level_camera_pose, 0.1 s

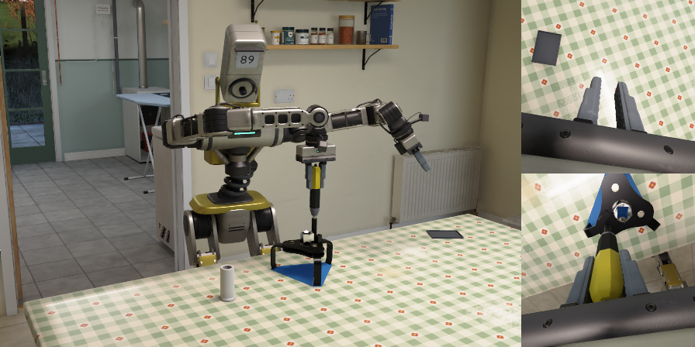R 167 433 1732, 0 100 0, -93 0 -36, 29. L 533 402 1855, 58 81 -3, -5 1 -100, 19. Base. Camera 703, 0 23 97, 100 0 0
R542608683500600500407500464029 L633601714558581497495501400019 B500500500

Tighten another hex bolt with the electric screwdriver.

R542609683500600500407500464000 L633601714559581497495500400019
